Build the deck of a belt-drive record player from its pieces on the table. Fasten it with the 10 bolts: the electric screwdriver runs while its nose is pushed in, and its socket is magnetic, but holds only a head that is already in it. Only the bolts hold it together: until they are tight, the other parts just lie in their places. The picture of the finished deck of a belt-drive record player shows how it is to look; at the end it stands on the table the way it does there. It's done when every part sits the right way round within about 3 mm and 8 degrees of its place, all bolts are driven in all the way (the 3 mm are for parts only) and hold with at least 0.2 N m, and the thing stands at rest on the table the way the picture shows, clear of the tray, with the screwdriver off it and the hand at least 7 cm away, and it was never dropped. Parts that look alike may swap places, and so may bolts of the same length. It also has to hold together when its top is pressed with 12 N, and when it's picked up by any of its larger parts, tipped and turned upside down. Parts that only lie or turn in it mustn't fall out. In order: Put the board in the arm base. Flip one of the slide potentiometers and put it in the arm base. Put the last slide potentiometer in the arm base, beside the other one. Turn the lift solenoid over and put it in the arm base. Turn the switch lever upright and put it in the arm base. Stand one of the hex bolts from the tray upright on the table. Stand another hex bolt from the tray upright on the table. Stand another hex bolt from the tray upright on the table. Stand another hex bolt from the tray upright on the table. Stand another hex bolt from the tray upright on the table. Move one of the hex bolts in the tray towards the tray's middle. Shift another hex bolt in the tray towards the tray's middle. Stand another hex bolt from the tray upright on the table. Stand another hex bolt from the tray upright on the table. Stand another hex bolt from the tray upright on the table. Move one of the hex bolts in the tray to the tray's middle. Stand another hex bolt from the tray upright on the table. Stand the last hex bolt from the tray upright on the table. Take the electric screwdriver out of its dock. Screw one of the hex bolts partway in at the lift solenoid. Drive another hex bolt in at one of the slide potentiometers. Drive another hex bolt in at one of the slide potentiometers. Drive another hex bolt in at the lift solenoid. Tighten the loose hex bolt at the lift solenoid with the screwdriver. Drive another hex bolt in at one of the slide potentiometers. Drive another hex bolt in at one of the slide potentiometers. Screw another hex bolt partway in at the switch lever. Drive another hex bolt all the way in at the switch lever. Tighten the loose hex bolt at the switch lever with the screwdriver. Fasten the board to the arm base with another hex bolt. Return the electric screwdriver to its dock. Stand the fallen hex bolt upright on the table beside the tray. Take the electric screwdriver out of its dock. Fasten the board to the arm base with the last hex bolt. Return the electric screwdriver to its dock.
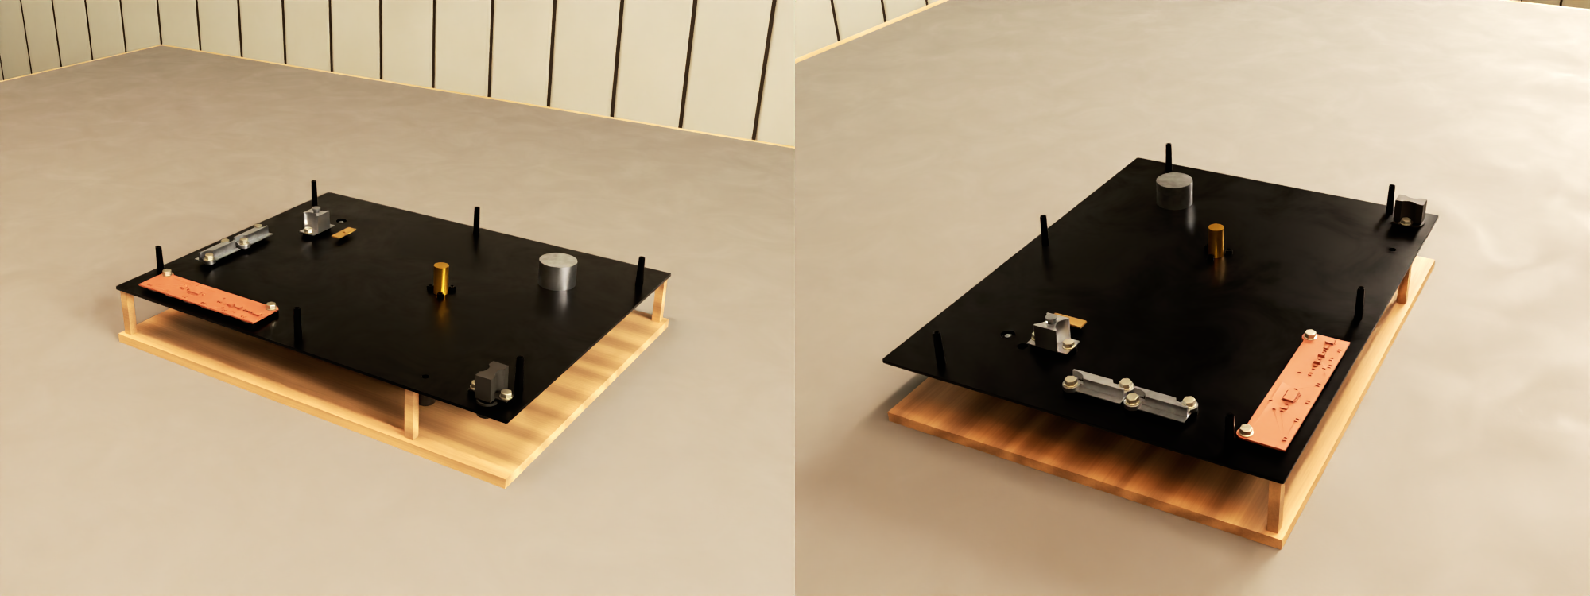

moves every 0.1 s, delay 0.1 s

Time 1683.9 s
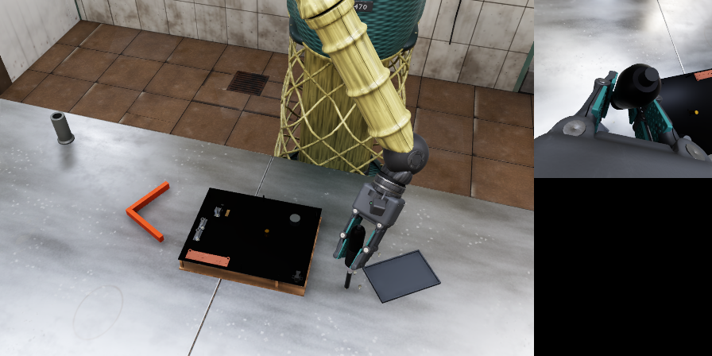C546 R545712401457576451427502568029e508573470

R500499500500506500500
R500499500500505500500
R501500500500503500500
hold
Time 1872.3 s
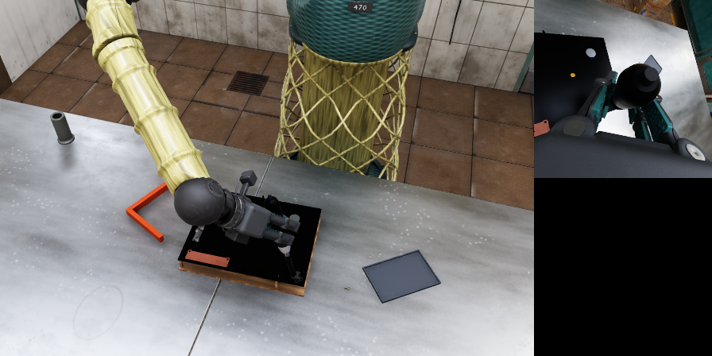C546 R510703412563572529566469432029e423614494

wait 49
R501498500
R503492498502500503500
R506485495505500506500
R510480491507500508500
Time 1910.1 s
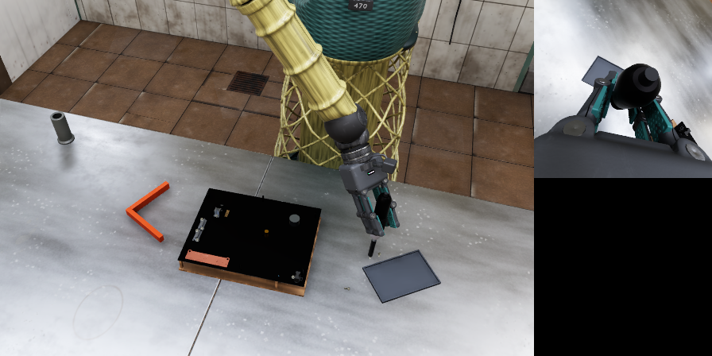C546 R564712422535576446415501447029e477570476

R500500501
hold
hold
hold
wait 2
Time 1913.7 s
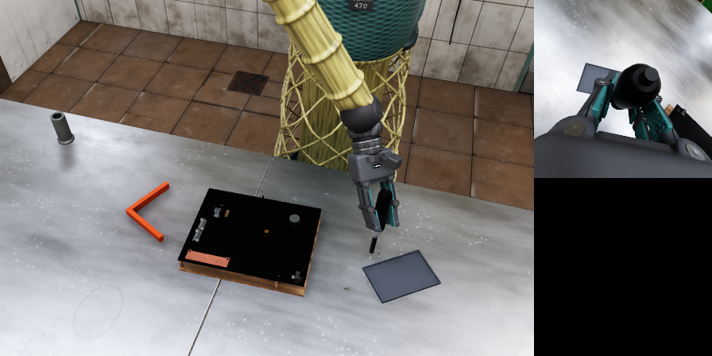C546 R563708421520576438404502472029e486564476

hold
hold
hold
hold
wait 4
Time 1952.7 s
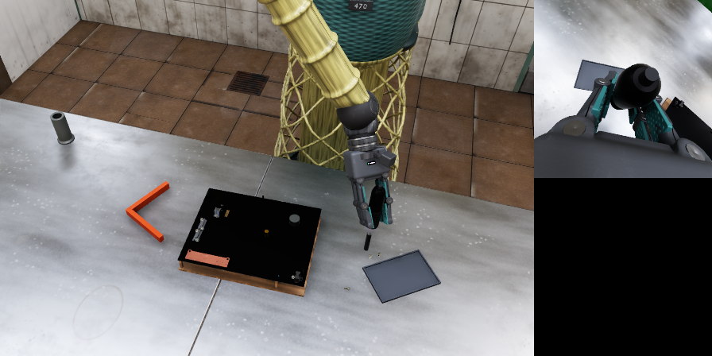C546 R560709424518576437403502475029e484566476

R500504501
R500504501
R500505500
R500505500
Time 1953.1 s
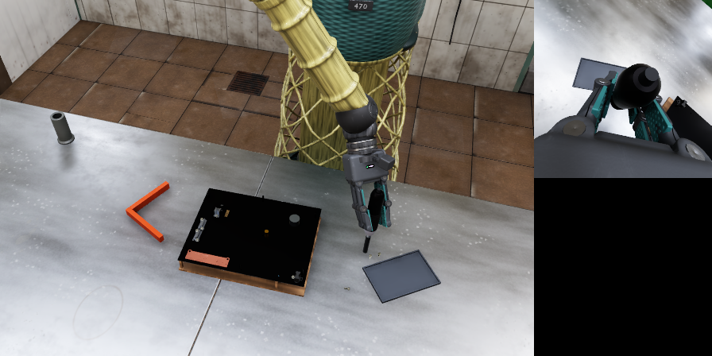C546 R560711424518576437403502475029e484568475

R500504500
R500503500
R500503500
R500502501
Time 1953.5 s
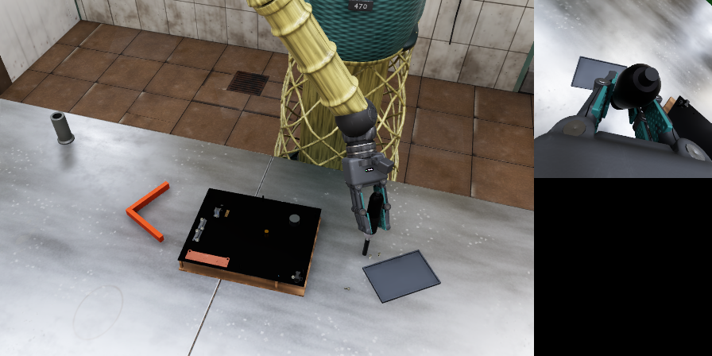C546 R560713423518576437403502475029e484570474

R500502501
R501501500
R501501500
R500499500
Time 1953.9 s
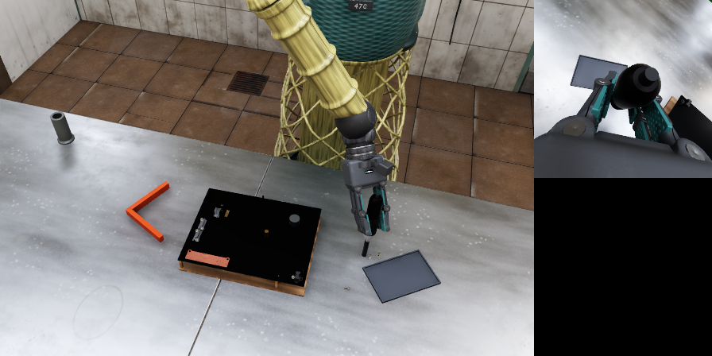C546 R560715423518576437403502475029e484571474

hold
hold
hold
hold
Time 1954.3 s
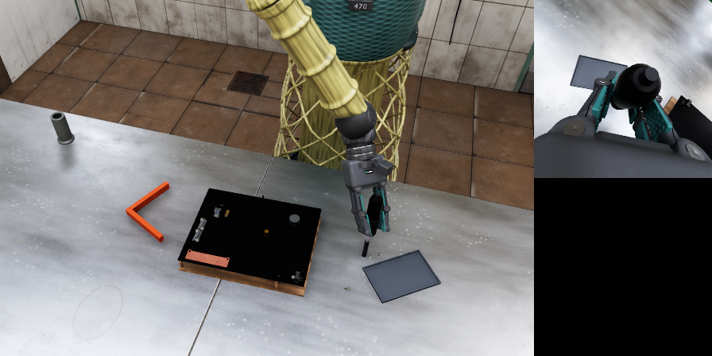C546 R560715423518576437403502475029e484571474

hold
hold
hold
R500500500
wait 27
R501497500
R501493500
R501487500
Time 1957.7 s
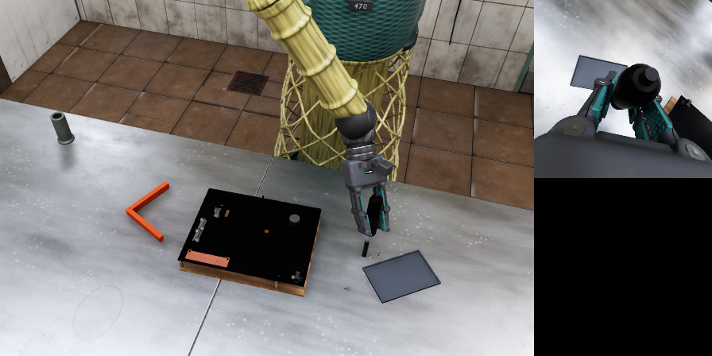C546 R560715423518576437403502475029e484571474

R501483501
R501480501
R501477499
R504476495
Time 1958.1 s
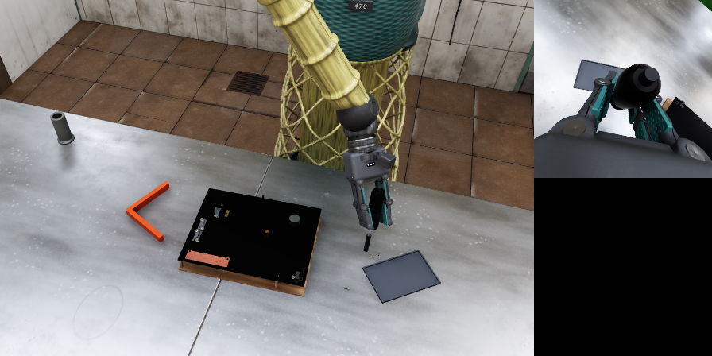C546 R560708423518576437403502475029e485565477

R508478493e512480509
R508494494500501501500
R505512497e504513492
R502519499500500500500
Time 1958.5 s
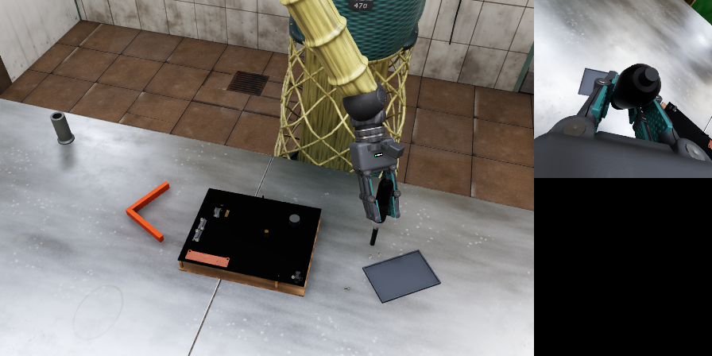C546 R563701421517576438403502476029e489557480

R499516500
R500508501
R501502502
hold
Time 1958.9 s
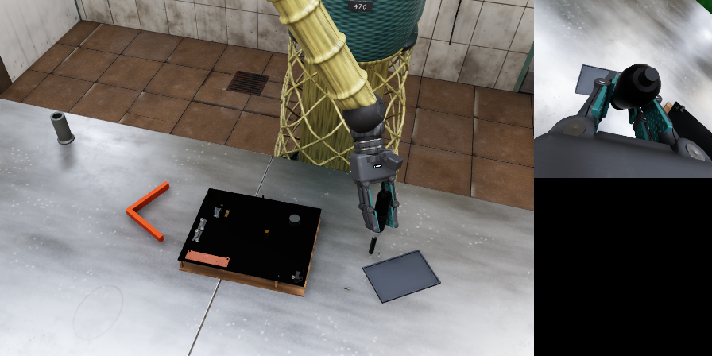C546 R563708421517576438403502476029e488564476

hold
hold
hold
hold
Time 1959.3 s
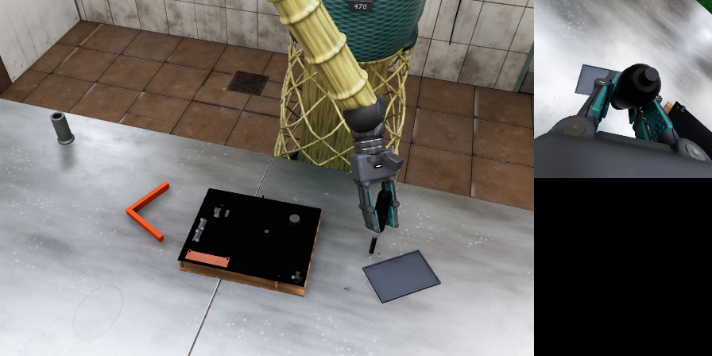C546 R563708421517576438403502476029e488564476

hold
hold
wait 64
R500501502
R500503503
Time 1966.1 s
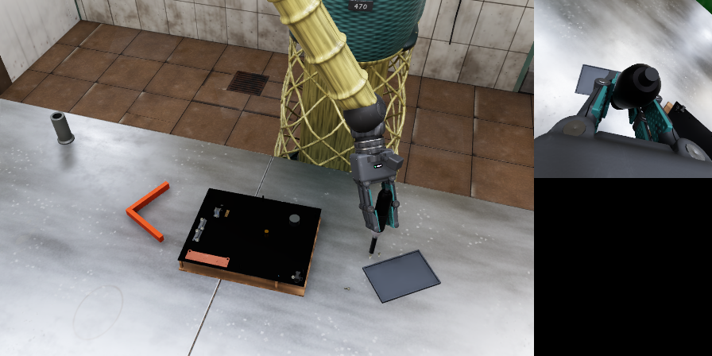C546 R563708421517576438403502476029e488564476

R500504502
R500505501
R500505501
R500503501
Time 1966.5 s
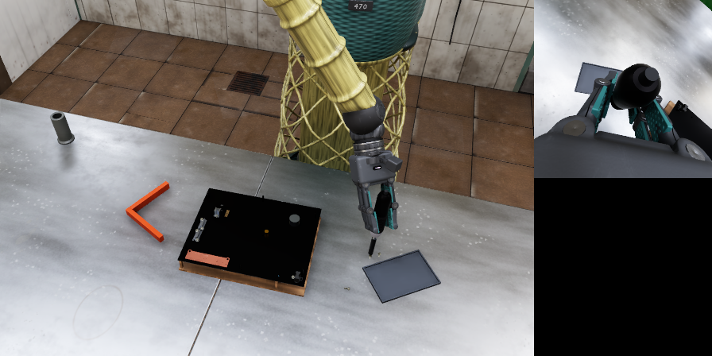C546 R563710421517576438403502476029e488566475

R500501501
R500501500
hold
hold
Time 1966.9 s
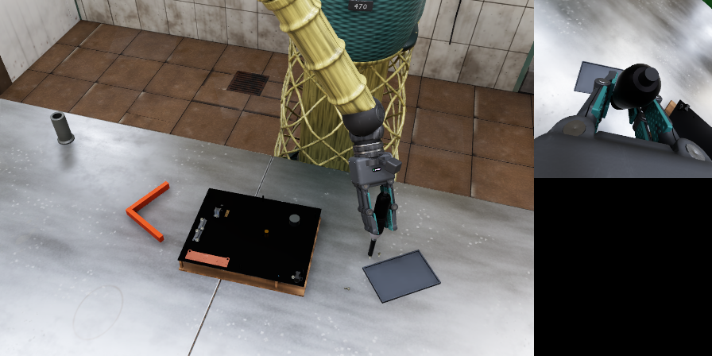C546 R563711422517576438403502476029e488567475

hold
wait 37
R501498501
hold
hold
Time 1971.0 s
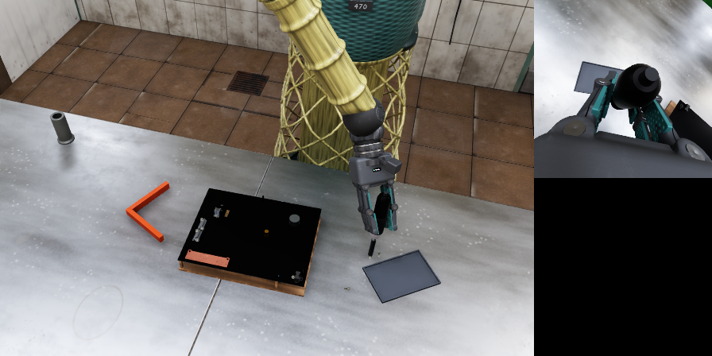C546 R563711422517576438403502476029e488567475

hold
hold
hold
hold
R500499500
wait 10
R500500501
hold
hold
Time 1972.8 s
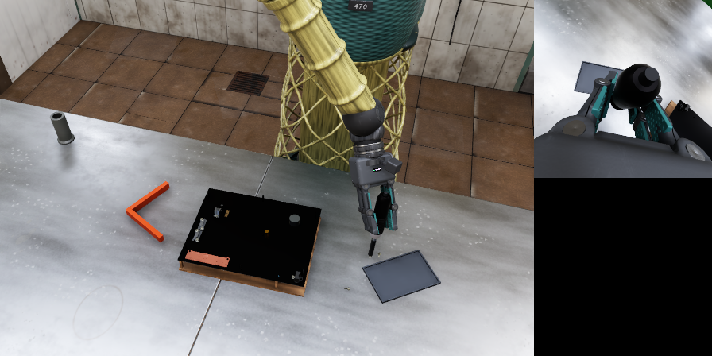C546 R563711422517576438403502476029e488567475

hold
hold
hold
R500499500
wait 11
R501500500
R501501500
hold
hold
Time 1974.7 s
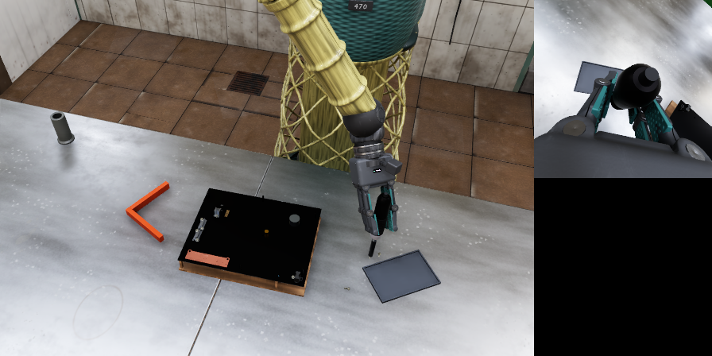C546 R563712421517576438403502476029e488568474

hold
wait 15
R499500501500501500500
R499500501500503500500
R500500501500506500500
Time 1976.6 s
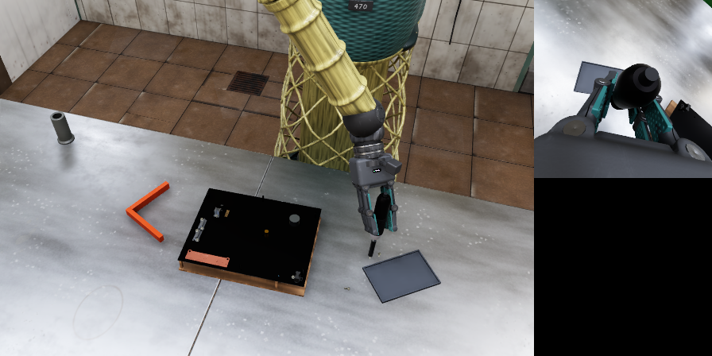C546 R563712421516576437403502477029e488568474

R500500500500507501500
R501500500500508501500
R500500500500509500500
R500500500500509500500
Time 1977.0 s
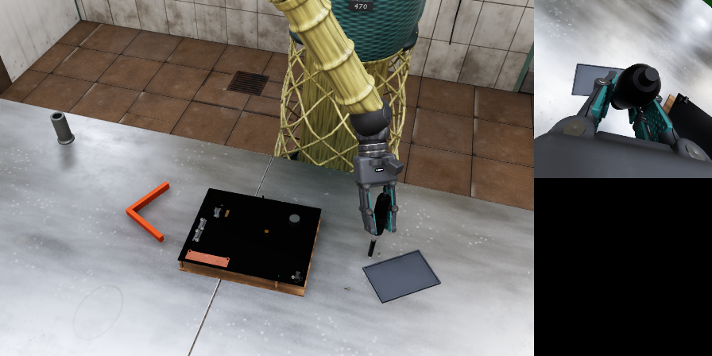C546 R563712422509576436401501488029e492567474

R500501500500509500500
R500501500500510500500
R500501500500510500500
R500501500500509500500e506504497
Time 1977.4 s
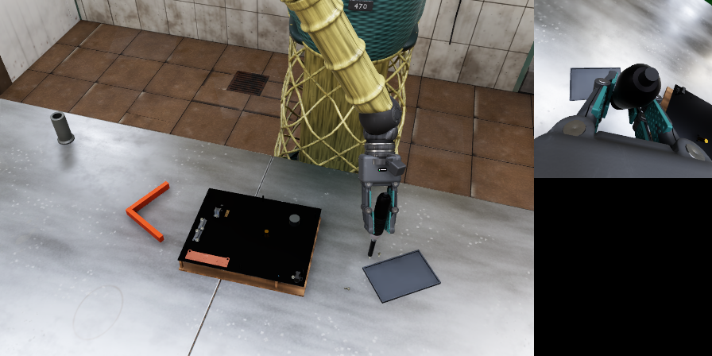C546 R563712422500576435400501502029e498567473

R500501500499509499500
R500501499499509499500
R500500499500509499500
R501500499500509500500
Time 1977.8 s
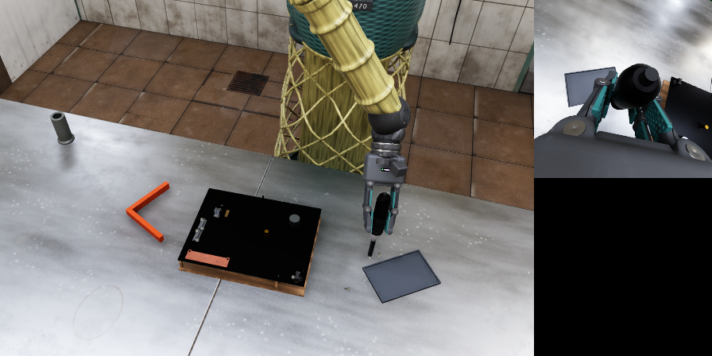C546 R562712422491576436401501515029e501568472

R500501500499508500500
R500501500499507500500
R499501500500506500500
R500501500500504500500
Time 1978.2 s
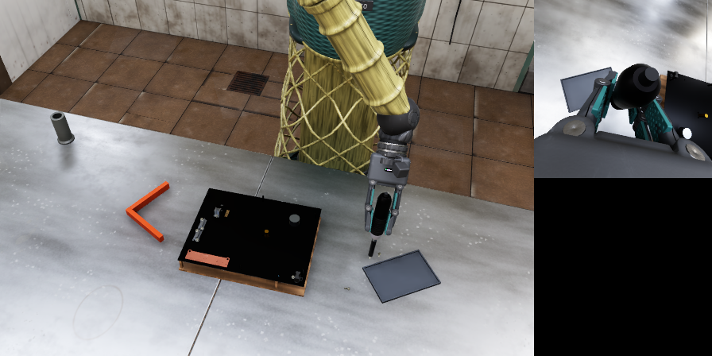C546 R562712422484576437404501526029e504569472

hold
hold
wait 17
R500501500500501500500
R500501500500503500500
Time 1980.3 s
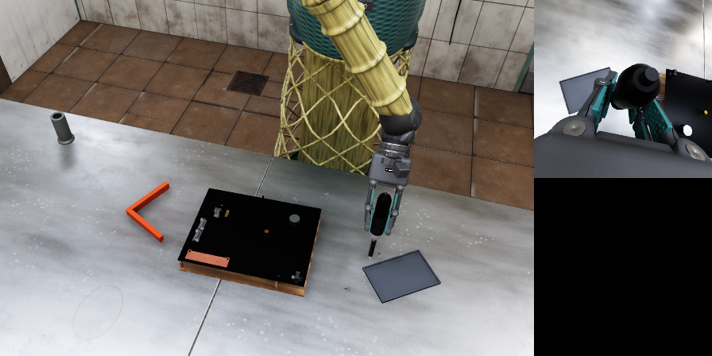C546 R562712422482576438404501529029e505569471

R500501500500505500500
R500501500500507500500
R500501500500508500500
R500500500500509500500
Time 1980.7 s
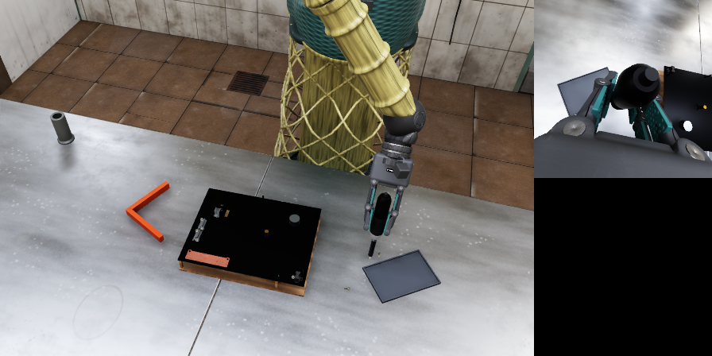C546 R562712422478576439407501536029e507569471

R500500500500509500500
R500500499499509500500
R500500500499510500500
R500500500500510500500
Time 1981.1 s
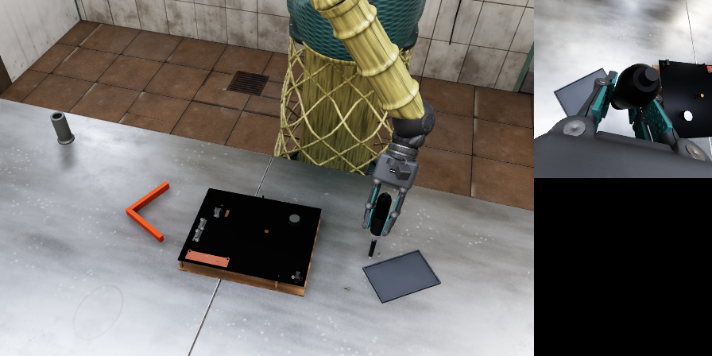C546 R562712422470576443412501548029e510571470

R500500500500509500500
R500500500500509500500
R500500500499509500500
R500500500499509500500
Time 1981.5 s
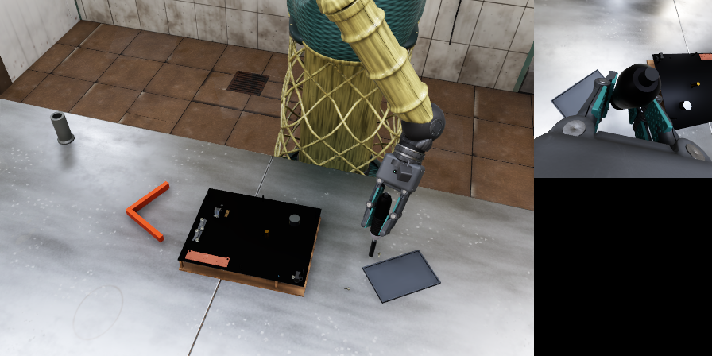C546 R562712422462576448420501560029e513572470

R500500500500509500500
R500500501500508500500
R500500500500507500500
R500499500500506500500
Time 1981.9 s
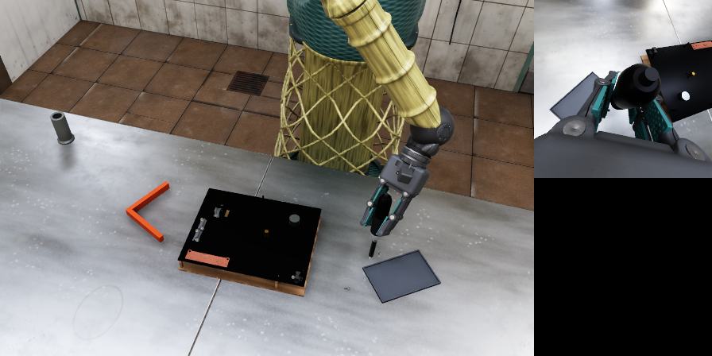C546 R562712422456576453428501570029e515574469

R500499500500504500500
R500498500499502500500
hold
hold
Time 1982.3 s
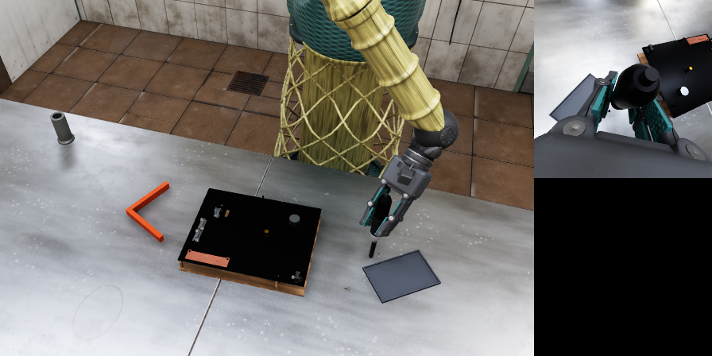C546 R562712422453576456433502574029e515575469

hold
hold
hold
hold
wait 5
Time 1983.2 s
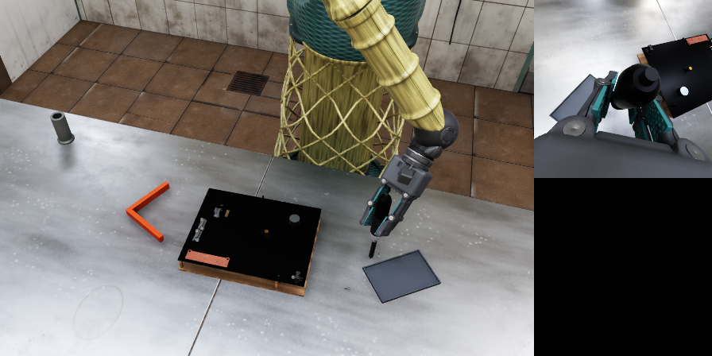C546 R562712422453576455433502574029e515575469

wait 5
R500500501
R500501501
R501501501
hold
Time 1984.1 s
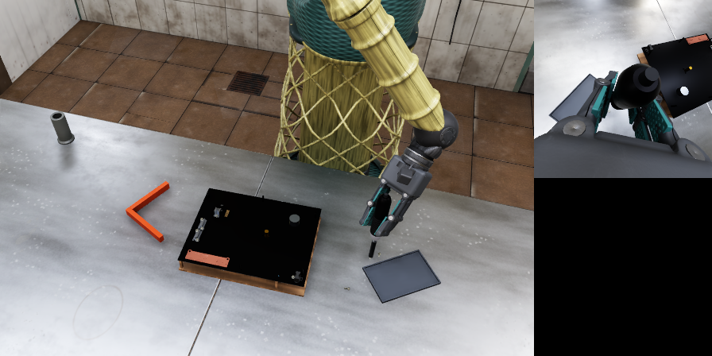C546 R561712422453576455433502574029e516575469

hold
hold
hold
hold
hold
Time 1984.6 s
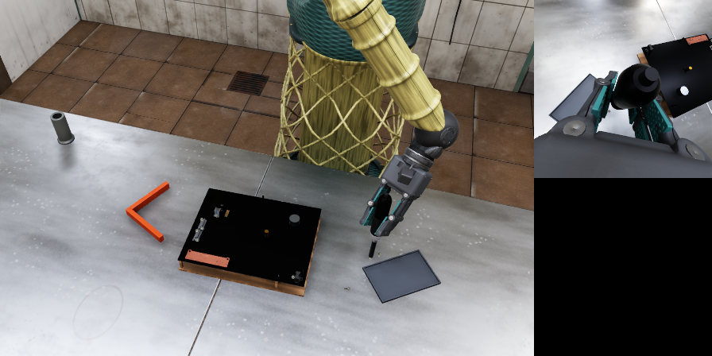C546 R562712422453576455433502574029e516575468

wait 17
R500497501
R500493501
R500488500
R499486499
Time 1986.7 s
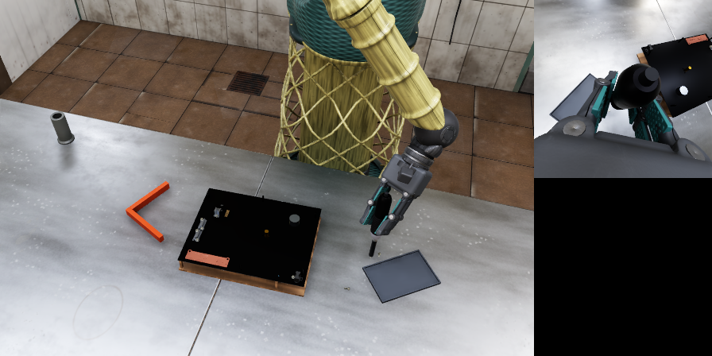C546 R562711422453576455433502574029e515574469

R495485497500499500500
R489485494500497500500
R478483489500494500500
R469481485500492500500
